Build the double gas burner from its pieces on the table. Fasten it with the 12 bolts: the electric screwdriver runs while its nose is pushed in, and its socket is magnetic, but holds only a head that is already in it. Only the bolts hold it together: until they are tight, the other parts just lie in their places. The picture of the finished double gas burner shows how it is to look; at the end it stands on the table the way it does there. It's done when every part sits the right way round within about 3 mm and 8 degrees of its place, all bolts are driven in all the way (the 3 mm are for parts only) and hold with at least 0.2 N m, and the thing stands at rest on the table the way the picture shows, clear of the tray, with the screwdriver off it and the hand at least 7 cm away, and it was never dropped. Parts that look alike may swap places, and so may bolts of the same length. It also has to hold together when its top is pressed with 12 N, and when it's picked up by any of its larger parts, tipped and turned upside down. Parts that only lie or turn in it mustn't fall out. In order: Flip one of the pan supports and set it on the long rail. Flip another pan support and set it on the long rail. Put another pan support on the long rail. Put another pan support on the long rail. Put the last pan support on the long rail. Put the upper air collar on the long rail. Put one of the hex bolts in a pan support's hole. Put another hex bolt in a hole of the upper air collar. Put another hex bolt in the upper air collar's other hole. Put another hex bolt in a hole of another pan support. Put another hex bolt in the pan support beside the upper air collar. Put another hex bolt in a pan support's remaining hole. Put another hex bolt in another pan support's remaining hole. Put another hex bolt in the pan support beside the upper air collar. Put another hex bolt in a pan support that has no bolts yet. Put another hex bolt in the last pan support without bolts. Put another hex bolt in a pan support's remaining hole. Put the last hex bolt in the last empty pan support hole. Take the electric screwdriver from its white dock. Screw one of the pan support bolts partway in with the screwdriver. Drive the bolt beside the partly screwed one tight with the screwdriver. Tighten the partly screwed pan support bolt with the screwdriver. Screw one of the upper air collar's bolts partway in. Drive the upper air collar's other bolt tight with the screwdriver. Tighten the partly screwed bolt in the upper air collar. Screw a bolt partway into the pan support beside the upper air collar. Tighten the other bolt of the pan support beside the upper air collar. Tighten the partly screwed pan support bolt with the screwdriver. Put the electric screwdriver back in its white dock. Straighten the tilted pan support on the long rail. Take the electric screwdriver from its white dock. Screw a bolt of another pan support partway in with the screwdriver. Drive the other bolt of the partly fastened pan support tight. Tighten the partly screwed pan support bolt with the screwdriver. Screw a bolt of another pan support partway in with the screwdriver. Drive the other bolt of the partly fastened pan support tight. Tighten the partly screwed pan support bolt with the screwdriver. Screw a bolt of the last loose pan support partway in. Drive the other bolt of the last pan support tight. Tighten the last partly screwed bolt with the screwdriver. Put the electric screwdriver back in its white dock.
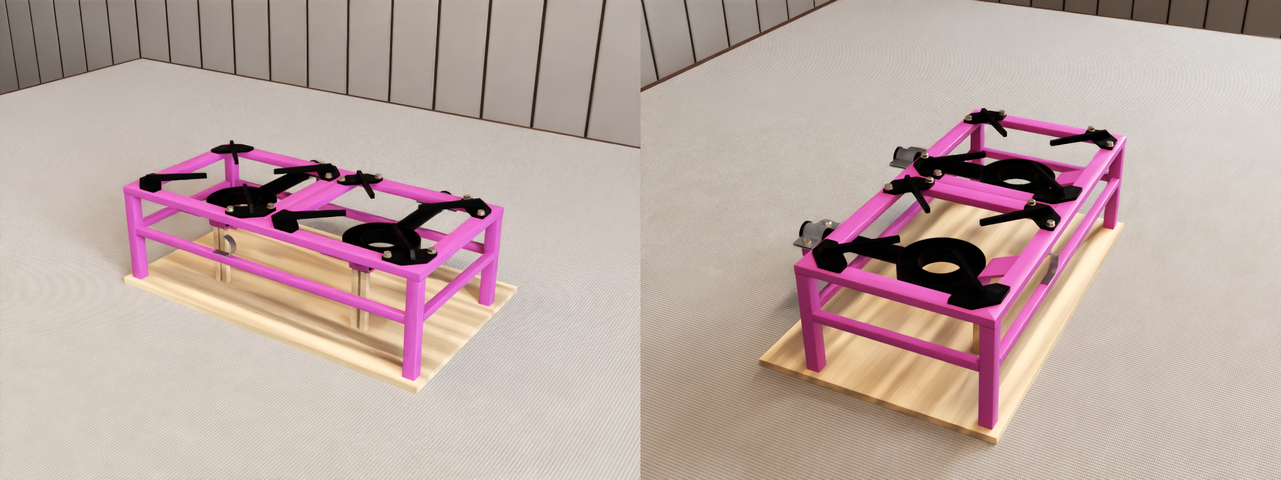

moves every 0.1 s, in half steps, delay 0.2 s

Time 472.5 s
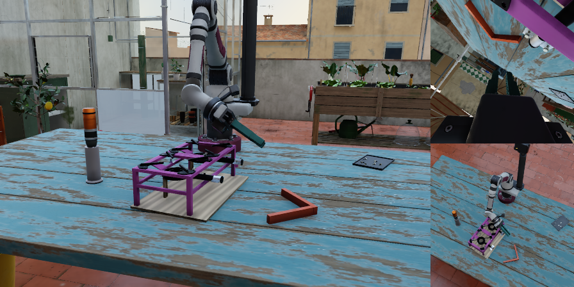C514 R537553485577548459516549586014

R581506543478446517500
R580506546478444517500
R576508547477444515500
R572510548477444515500
